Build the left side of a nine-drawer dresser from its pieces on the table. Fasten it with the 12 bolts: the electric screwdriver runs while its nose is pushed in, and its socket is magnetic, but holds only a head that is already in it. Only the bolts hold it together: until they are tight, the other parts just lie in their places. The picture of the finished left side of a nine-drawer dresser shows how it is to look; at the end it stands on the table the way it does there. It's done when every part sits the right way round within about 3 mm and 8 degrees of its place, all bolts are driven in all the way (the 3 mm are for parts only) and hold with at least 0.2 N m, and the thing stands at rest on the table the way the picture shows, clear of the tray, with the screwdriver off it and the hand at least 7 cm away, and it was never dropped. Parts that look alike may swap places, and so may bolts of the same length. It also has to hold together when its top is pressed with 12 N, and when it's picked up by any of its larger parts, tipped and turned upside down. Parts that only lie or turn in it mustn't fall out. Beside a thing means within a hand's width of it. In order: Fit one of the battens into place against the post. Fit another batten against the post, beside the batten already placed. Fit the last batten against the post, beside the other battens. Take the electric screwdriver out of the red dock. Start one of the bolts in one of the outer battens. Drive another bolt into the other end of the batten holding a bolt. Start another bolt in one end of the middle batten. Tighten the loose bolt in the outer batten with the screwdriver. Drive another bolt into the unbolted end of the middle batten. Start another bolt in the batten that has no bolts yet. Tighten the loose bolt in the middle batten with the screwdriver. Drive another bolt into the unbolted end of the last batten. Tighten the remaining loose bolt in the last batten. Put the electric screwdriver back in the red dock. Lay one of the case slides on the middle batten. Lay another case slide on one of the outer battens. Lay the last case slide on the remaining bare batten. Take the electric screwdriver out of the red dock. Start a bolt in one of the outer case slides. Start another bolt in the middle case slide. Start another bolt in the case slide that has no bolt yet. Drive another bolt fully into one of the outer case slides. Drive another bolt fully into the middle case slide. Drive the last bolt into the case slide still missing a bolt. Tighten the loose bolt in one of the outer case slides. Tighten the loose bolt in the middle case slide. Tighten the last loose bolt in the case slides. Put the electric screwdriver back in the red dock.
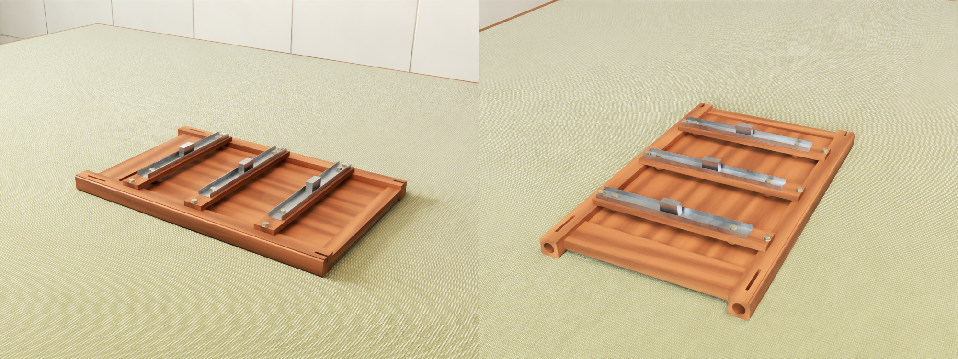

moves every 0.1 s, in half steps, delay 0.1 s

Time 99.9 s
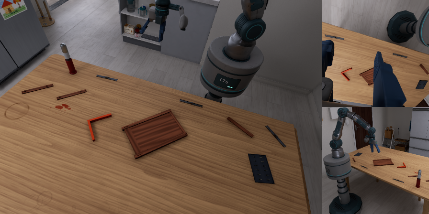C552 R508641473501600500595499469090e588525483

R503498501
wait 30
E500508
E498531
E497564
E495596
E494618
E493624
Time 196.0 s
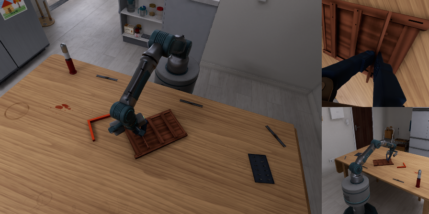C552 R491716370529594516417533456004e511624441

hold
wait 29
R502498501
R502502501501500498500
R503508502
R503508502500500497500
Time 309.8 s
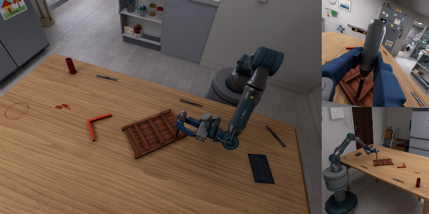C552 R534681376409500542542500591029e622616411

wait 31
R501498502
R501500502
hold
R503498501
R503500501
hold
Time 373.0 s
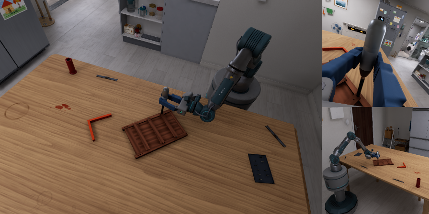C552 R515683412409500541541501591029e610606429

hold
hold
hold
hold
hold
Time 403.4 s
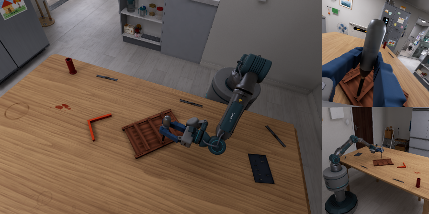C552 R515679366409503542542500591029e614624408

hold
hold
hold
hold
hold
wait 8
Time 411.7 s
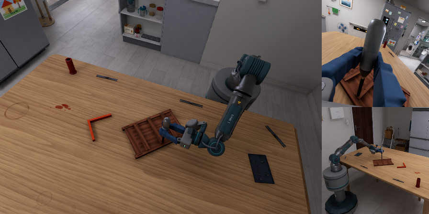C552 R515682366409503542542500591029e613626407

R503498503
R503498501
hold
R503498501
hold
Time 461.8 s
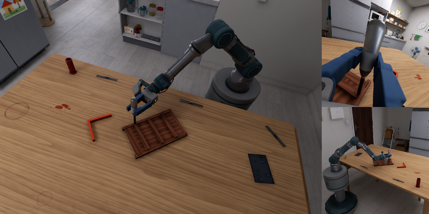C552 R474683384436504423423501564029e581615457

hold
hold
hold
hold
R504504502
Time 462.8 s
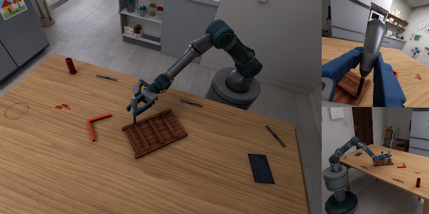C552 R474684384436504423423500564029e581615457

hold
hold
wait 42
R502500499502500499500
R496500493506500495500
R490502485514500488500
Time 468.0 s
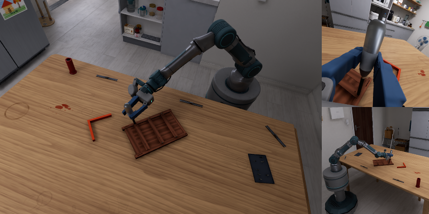C552 R469686377439529426423500564029e583614455

R485510482517502486500
R487508485514500488500
R490504488511500491500
R491496489509500492500
R495480488506498495500
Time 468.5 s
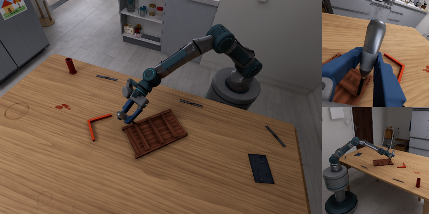C552 R465689373445550433423500564029e581618451

R504470492501490494500
R520468496496478493500
R535474503491466492500
R550478508486456491500
R563480516480452494500
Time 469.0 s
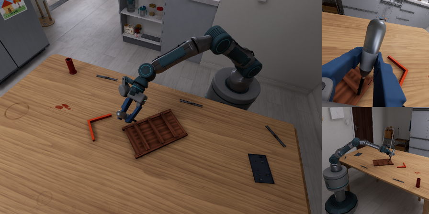C552 R467685370459554426415505552029e579620452

R572476526472450499500
R575472538464452503500
R574468549459458509500
R570468555458464512500
R565476554458470515500
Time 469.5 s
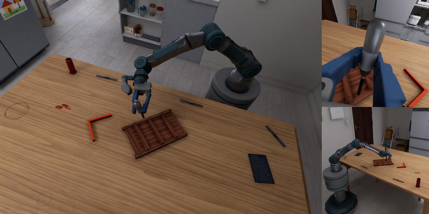C552 R485679379494531405401512510029e574622462

R553492547464478515500
R536508534475486510500
R520516520486492506500
R510516508
R504512502
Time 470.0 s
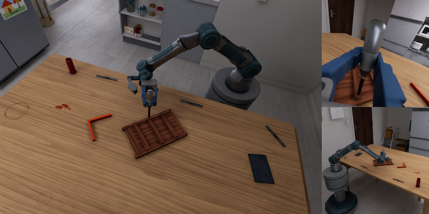C552 R496679389509505401400501491029e570625468

hold
hold
hold
hold
hold
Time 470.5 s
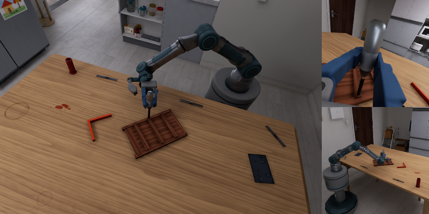C552 R496681389509504401400501491029e570627468

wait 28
R502498502
R502500504
R502502504
R504500504
hold
hold
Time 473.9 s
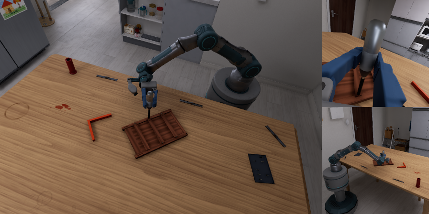C552 R496682390509504401400501491029e569627468

R502498500
hold
R502498500
R502498502
R502502502
R504502502
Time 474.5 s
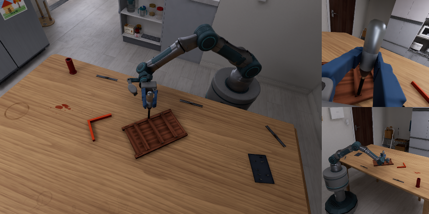C552 R496683390509504401400501491029e569628468

R504500500
R504502500500500500500
hold
R504502500
hold
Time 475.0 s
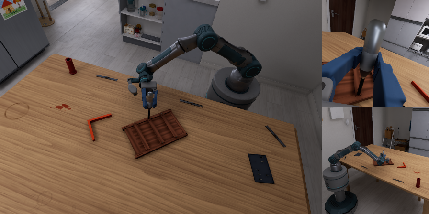C552 R496683390509504401400500491029e569628468

hold
hold
hold
hold
hold
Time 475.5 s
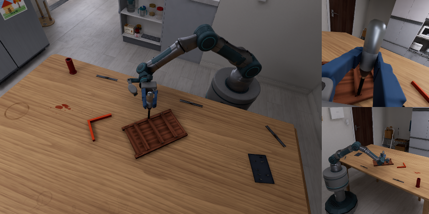C552 R496683390509504401400500491029e569628468

R504498502
hold
R504498502
hold
R504498500
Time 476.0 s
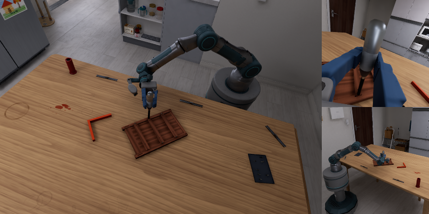C552 R496683390509504401400500491029e569628468

hold
hold
hold
hold
hold
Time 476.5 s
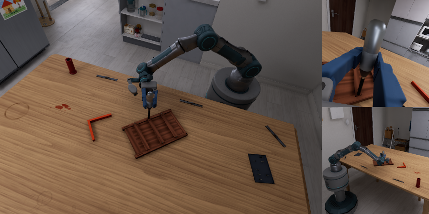C552 R497683390509504401400500491029e569628468

hold
hold
hold
hold
hold
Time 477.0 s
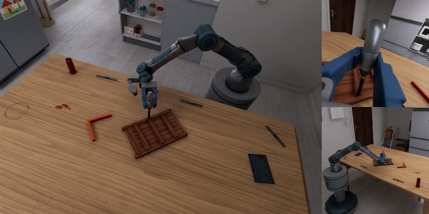C552 R497683390509504401400500491029e569628468

hold
hold
hold
hold
hold
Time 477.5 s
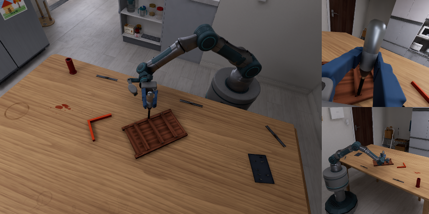C552 R497683390509504401400500491029e569628468

hold
hold
hold
hold
hold
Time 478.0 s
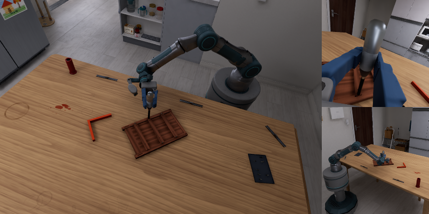C552 R497683390509504401400500491029e569628468

hold
hold
hold
hold
hold
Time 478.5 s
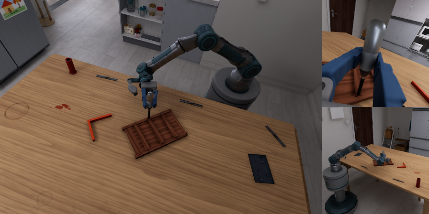C552 R497683390509504401400500491029e569628468

hold
hold
hold
hold
R502502502
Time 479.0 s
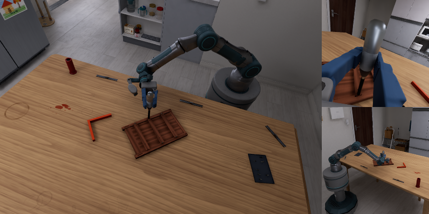C552 R497683390509504401400500491029e569628468

R502506502
hold
R502504500
hold
R502502500
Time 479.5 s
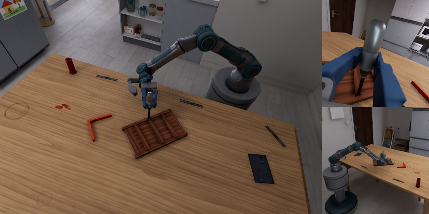C552 R496684390509504401400500491029e569628468

hold
hold
hold
R502502502
hold
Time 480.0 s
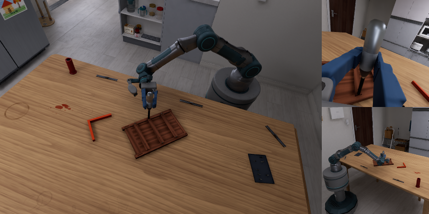C552 R496684390509504401400501491029e569629468

R502502500
hold
R502502500
hold
R502502502
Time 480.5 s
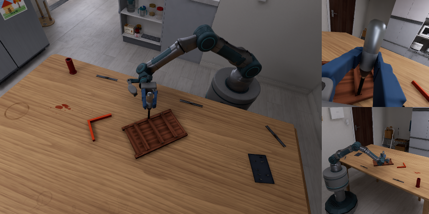C552 R496684390509504401400501491029e568629468

hold
hold
hold
R502502500
hold
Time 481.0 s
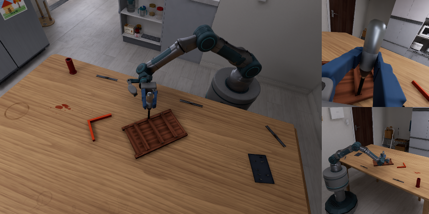C552 R496684390509504401400501491029e568629468

R502502502
hold
hold
hold
hold
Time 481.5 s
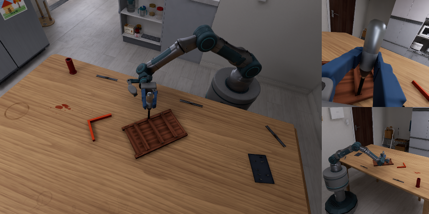C552 R496684390510504401400501490029e568629468

R502498502
R504496502
hold
hold
hold
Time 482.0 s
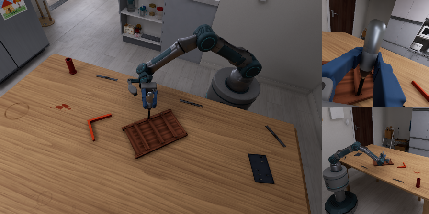C552 R496684390509504401400500491029e569629468

hold
hold
hold
hold
hold
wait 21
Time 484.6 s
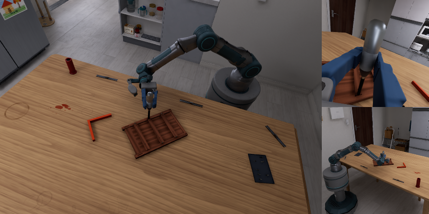C552 R496684390509504401400500491029e569629468

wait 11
R502498500
R502498496504500500500
R505500488512500501500
R506502478520500504500
R507504468528500502500
R505508464534502503500
